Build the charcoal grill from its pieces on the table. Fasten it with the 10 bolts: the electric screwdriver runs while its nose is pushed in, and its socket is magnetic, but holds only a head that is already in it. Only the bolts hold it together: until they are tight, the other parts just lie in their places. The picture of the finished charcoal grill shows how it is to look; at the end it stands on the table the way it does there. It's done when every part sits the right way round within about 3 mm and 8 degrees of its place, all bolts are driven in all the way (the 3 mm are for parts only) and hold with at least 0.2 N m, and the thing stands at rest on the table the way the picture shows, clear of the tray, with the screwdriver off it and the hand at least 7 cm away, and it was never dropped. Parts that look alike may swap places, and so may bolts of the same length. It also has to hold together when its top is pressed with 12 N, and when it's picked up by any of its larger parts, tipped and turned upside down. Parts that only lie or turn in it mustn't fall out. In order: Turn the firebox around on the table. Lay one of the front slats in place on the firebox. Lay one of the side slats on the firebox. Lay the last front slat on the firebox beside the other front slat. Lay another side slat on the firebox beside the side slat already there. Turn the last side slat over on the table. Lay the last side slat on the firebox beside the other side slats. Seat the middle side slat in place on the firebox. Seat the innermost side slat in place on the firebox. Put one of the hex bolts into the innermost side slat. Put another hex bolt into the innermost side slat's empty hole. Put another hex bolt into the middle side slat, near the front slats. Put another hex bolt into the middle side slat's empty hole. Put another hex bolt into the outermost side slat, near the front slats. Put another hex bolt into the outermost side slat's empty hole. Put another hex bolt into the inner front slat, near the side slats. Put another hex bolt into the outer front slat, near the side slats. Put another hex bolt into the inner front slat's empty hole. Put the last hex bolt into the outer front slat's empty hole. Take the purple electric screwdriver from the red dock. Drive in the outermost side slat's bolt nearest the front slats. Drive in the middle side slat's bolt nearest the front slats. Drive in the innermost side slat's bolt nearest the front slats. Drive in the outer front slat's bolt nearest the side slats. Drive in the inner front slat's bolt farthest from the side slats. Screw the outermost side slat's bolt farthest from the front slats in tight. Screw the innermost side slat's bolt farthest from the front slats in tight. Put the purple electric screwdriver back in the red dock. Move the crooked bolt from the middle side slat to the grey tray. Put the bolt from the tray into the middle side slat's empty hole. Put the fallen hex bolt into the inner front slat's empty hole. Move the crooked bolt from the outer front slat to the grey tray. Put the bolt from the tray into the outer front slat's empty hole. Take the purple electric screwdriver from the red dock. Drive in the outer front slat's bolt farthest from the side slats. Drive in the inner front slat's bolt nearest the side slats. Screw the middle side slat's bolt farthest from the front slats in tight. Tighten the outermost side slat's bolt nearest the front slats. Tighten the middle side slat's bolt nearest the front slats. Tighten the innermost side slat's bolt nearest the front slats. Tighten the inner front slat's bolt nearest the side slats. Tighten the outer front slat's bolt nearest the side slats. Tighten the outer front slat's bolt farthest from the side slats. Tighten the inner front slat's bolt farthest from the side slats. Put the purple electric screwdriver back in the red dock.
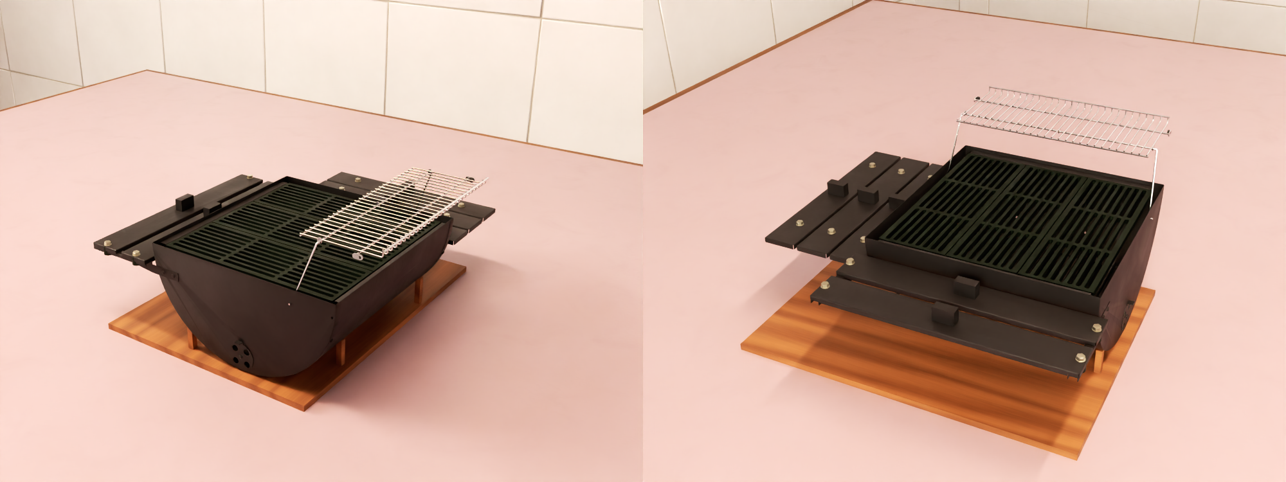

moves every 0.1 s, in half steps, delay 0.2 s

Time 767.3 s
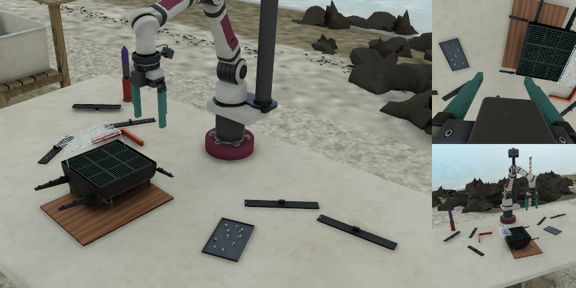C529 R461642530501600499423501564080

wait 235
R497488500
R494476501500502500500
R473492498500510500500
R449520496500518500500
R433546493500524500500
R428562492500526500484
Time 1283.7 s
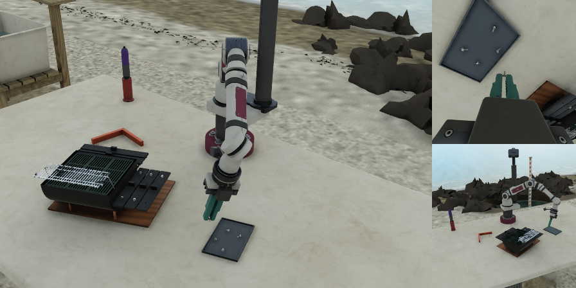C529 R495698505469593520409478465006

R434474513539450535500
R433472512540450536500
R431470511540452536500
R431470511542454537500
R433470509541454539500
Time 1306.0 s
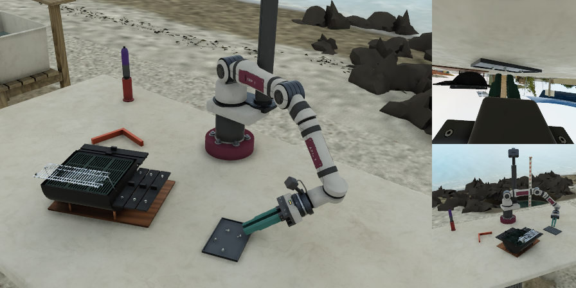C529 R521704499411544490511501401010

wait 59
R498500499
R491504498500498500500
R484508500500496500500
R486514498
R490518499500498500500
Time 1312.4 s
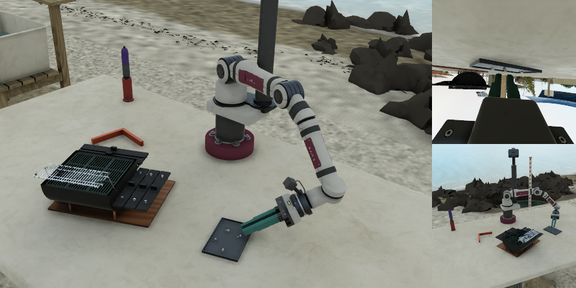C529 R520705499411544489513501401010

R494514501
R498508499
hold
R500502500
hold
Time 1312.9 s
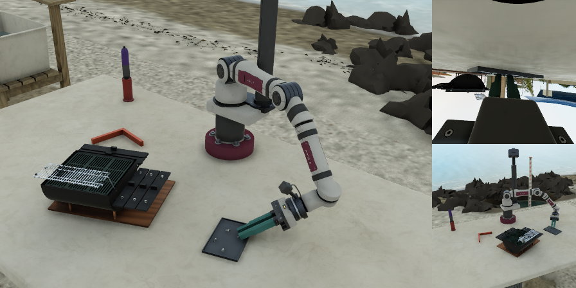C529 R518708499411544488514501401010

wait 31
R500502500
R500504500500500500497
hold
R500502500
hold
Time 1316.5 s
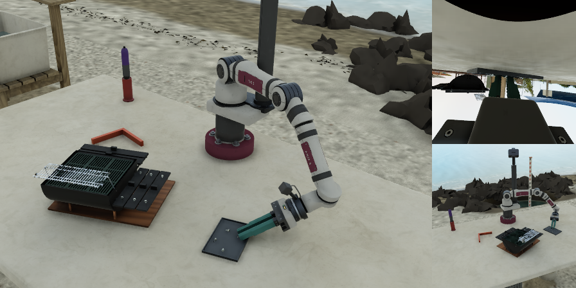C529 R518708499411544488514501401007

hold
hold
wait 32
R500500500
R497486503501502498500
R492468509501506496500
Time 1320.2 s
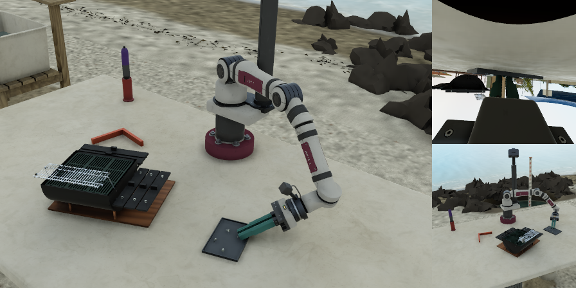C529 R518708499411544488514501401006

R473458527503518487500
R453456547505532478500
R439460564504542470500
R431468573503548466500
R427472575498552465500
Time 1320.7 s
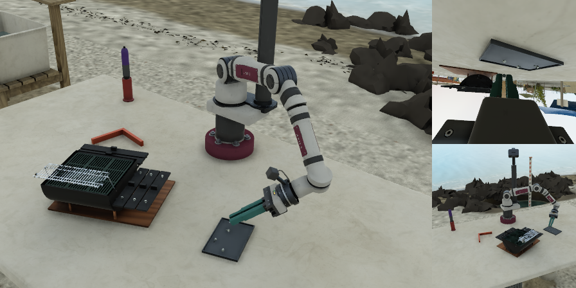C529 R509698508418557506494503400006

R429474573495552465500
R431472573491552464500
R433472572487554466500
R431470570484554469500
R431470567480554471500
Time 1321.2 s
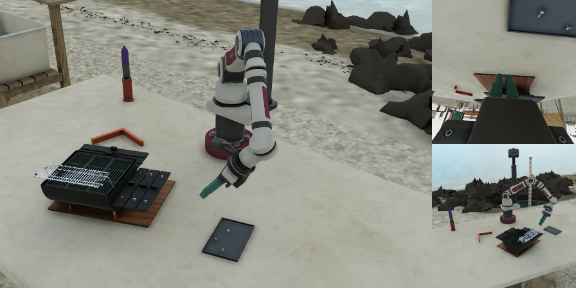C529 R493692525447579531456505410006

R431468565475554474500
R430468562474556478500
R429470561473556480500
R427470559470556483500
R427468556468556489500
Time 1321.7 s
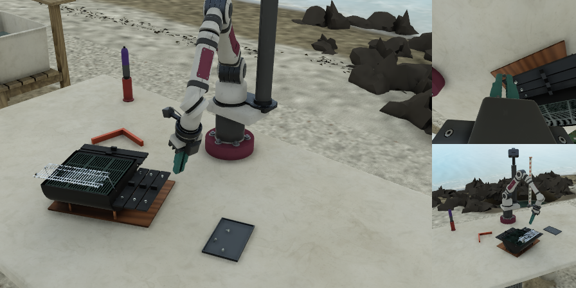C529 R473683543488596526417505445006

R424468554467558493500
R420476556467560496500
R421488554467560499500
R438516540475546502500
R457542524485530503500
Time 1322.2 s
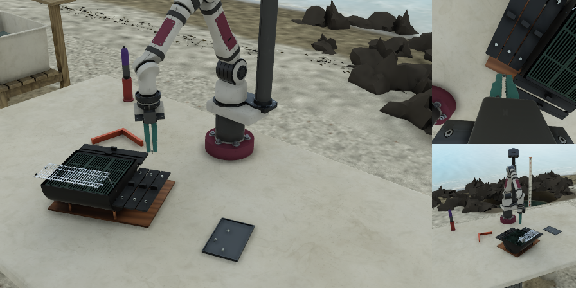C529 R453677557502600496400502493006

R478546511493516502500
R492536504
R497520500
hold
R500500500
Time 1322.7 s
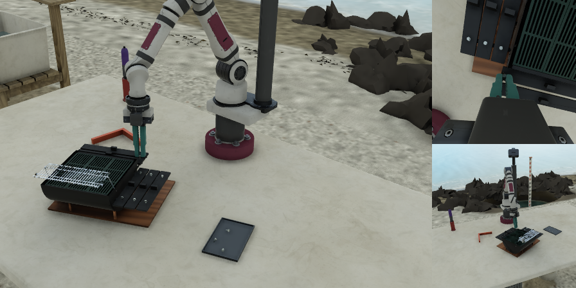C529 R447686560500599488400501507006

hold
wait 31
R498502499500504503500
R500504500502504504500
R503504500
R504502498
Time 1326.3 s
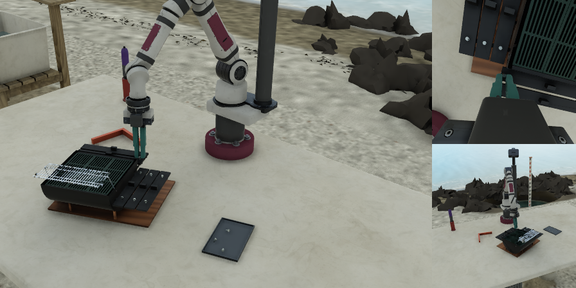C529 R447687560499599489400500509006

R503502500
hold
R500504500
R500504500
R500504500
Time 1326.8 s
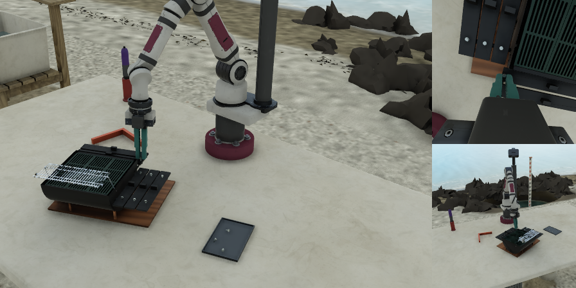C529 R448687560498599489400499509006

hold
hold
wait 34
R500500500501500498500
R500500500504498498500
R500500500504498498500
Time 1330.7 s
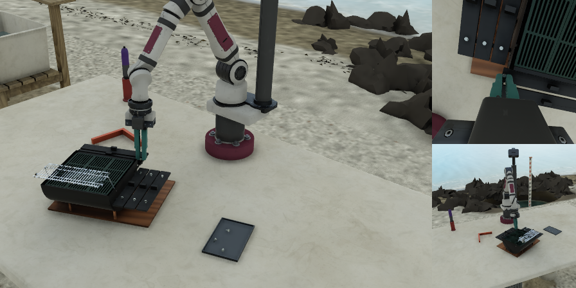C529 R448688560498599489400499509006

R500500500504498495500
R500502500
R500506500
hold
hold
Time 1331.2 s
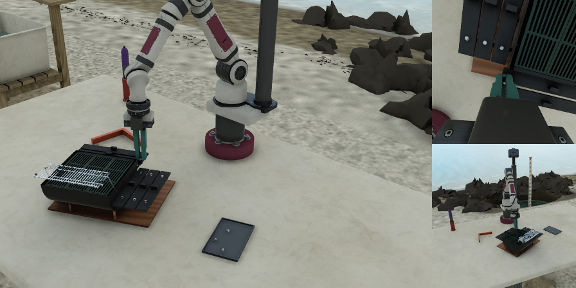C529 R448688560501600492400502508006

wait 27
R500502500500500500505
hold
R500502500500500500512
R500498500
hold
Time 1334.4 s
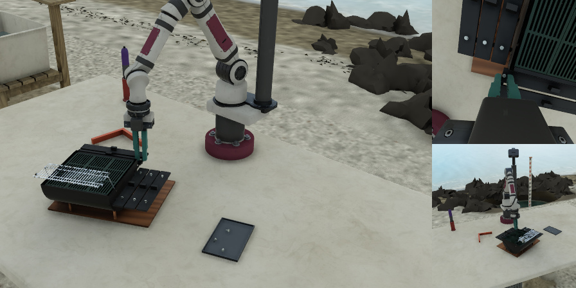C529 R448689560501600492400502508017

R500496500
R500494500
hold
hold
hold
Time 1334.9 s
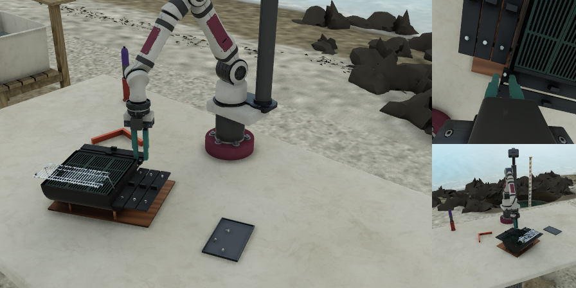C529 R448688560501600492400501508018

hold
hold
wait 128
R503494497500502500500
R506480492501506498500
R522476479501520498500
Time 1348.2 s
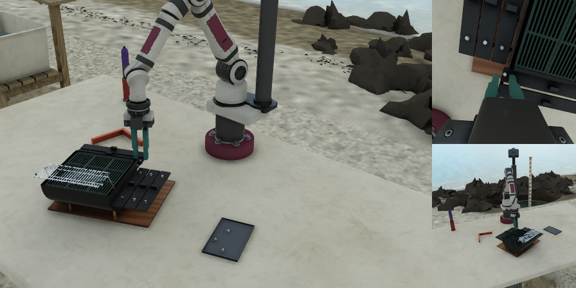C529 R448687560501600492400501508018

R547484459501542496500
R569496443502560494500
R579504433504570493500
R583510428504574493497
R583512428501574493500
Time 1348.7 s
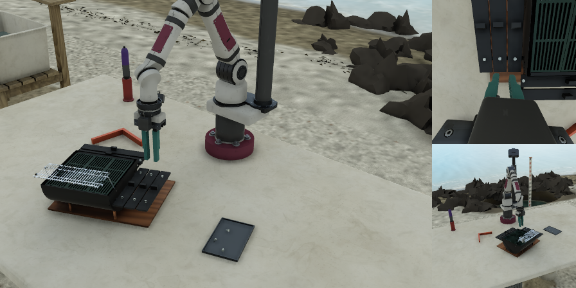C529 R461684548501600495412503547018

R583510428499574494497
R580508429501574496500
R579508427501574496497
R581508427501576496500
R581508427501576496500
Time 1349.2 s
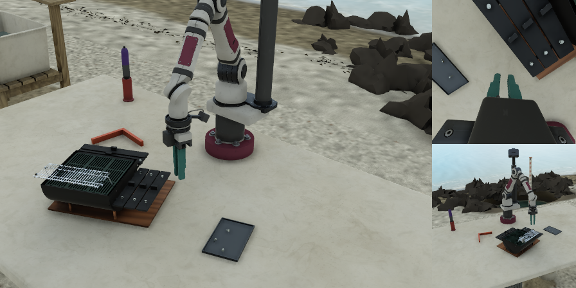C529 R482687530500600497461503592010

R583510428500576497500
R581514427500574497500
R577524429500572500500
R567538438500562500500
R547552459498544499500
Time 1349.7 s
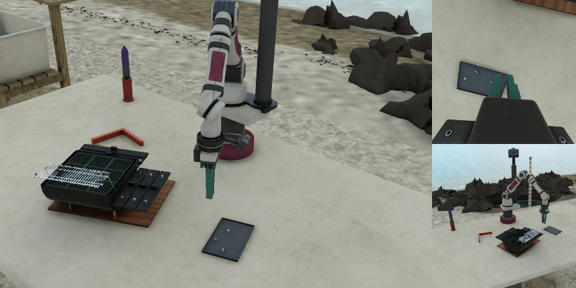C529 R503690511499600500528500596010

R525556476497524497500
R509548489
R503532497
hold
hold
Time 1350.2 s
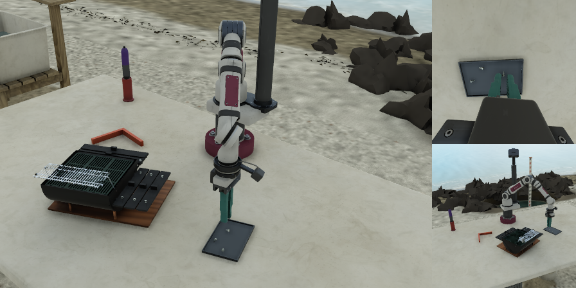C529 R510702505500600500548500588010

R498500499
hold
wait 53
R503504500500502500500
R508508496
R512516492
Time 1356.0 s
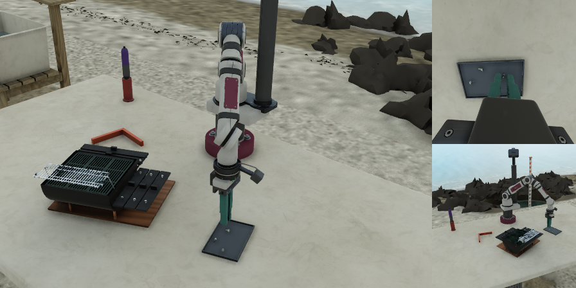C529 R510703505500600499548501588010

R516524490500502500500
R515528492
R509524495
R504516498
R500510500
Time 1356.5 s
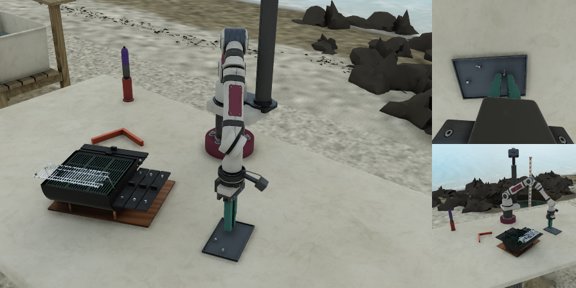C529 R513708503500600500549500587010

hold
hold
hold
hold
hold
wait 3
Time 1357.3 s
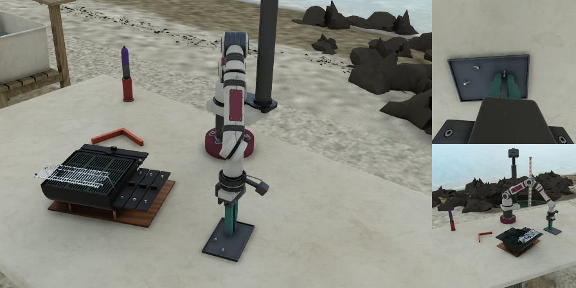C529 R513710503500600499549501587010

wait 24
R500502500
R500504500500500500497
R500502500500500500507
hold
R500500500500500500497
hold
hold
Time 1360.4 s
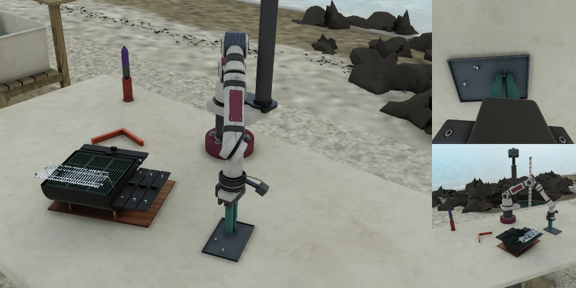C529 R513710503500600499549501587007

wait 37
R500498500
R500486500
R499468502
R491444514505504494500
R481432529510506485500
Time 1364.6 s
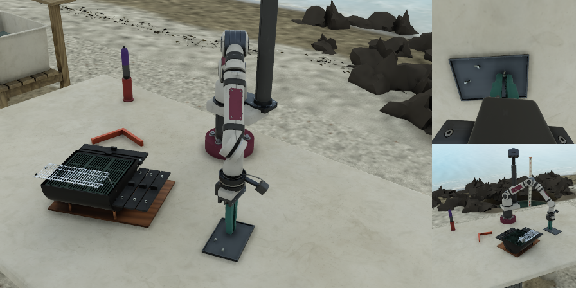C529 R513708503500600499549501587006

R466440550518510476500
R452456567521514468500
R447470576519516458500
R446480580513520453500
R447484576504522451500
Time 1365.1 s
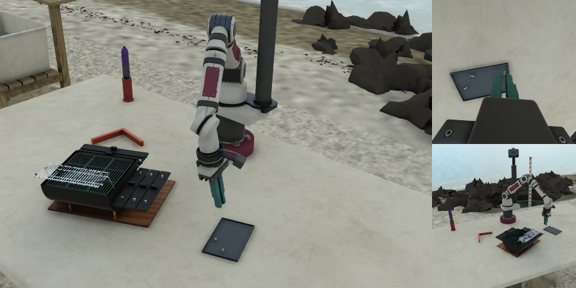C529 R503693517524596511555477580006

R444484573496524452500
R444482570484528453500
R444480568476532457500
R442480564468536463500
R438480563462538468500
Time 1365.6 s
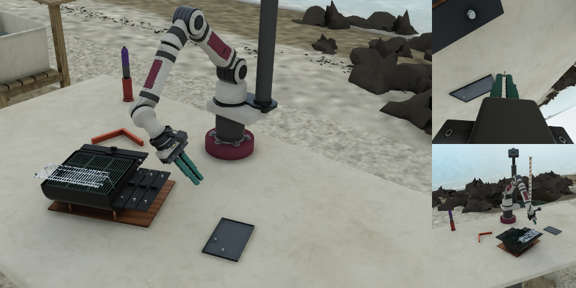C529 R490689534560580495558460571006

R433480562455542476500
R433480559453546484500
R431482557453550494500
R429484558456554503500
R426484558460556511500
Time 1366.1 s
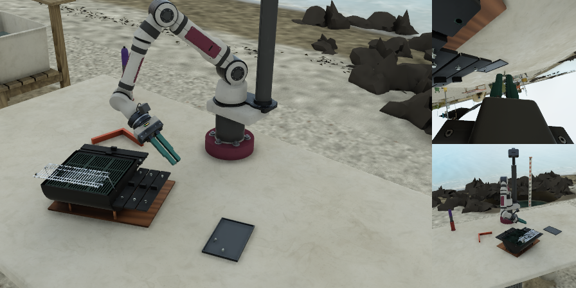C529 R471683551561549438578473556006

R426486558463556516500
R430496553469554518500
R437508544476550519500
R458518525487534513500
R481524507495514506500
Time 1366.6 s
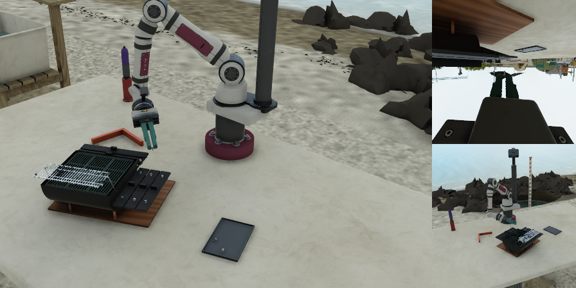C529 R452680566516529405599498516006

R496518499499504502500
hold
hold
hold
hold
hold
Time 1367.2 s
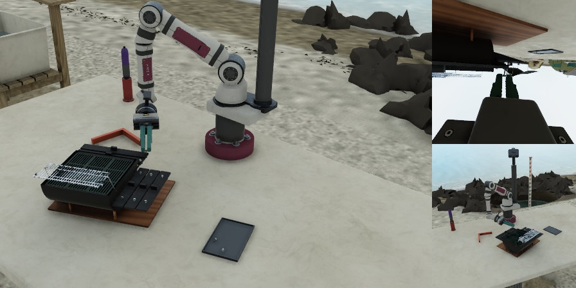C529 R450684567509527404600500509006

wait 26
R500500500502500501500
R500502500506500502500
R500502500507500501500
R498502499
R497504497
R497504497
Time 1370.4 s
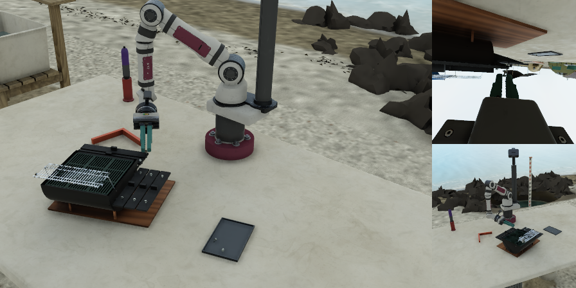C529 R450684567509530405600501509006

R497502500
R499502502
R500504500
R500504500
R500504500
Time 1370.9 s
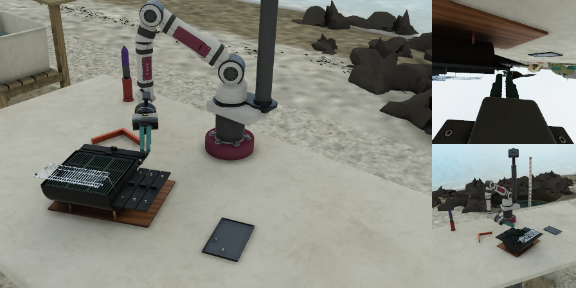C529 R449685566509530405600501509006

R500504500
R500504500
hold
hold
hold
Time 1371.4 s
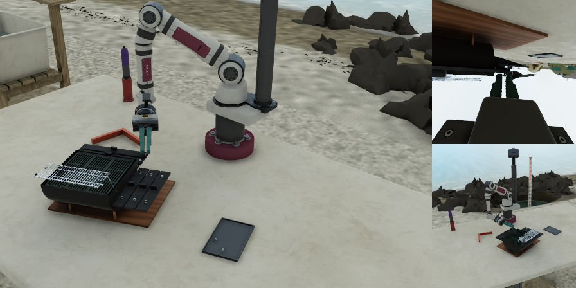C529 R449686566509530405600501509006

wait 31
R500500500497500500500
R500500500494500498500
R499500502491500498500
R499500502493500499500
R500500500496500499500
hold
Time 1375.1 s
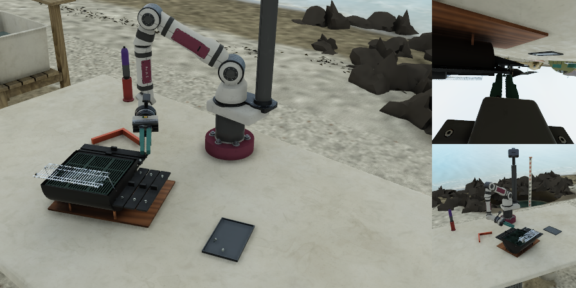C529 R449686567509526404600500509006

R500502500
R500504500
hold
hold
hold
